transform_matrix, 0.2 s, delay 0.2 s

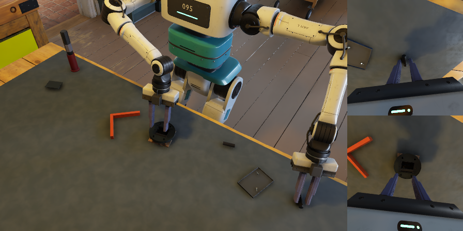R 468 103 88, 21 6 -98, -27 96 0, 49. L 385 674 21, 37 17 -91, -42 91 0, 26. Base. Camera 1030 609 930, -55 -42 -72, -61 79 0
right matrix: -0.940 -0.267 0.211 0.468 -0.259 0.964 0.061 0.103 -0.220 0.003 -0.976 0.088; gripper: 0.049
left matrix: -0.831 -0.417 0.369 0.385 -0.382 0.909 0.168 0.674 -0.405 -0.002 -0.914 0.021; gripper: 0.026
base: 0.000 0.000 0.000

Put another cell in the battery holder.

right matrix: -0.941 -0.267 0.210 0.468 -0.260 0.964 0.061 0.103 -0.218 0.003 -0.976 0.090
left matrix: -0.830 -0.418 0.370 0.387 -0.382 0.909 0.169 0.675 -0.407 -0.001 -0.914 0.018; gripper: 0.000
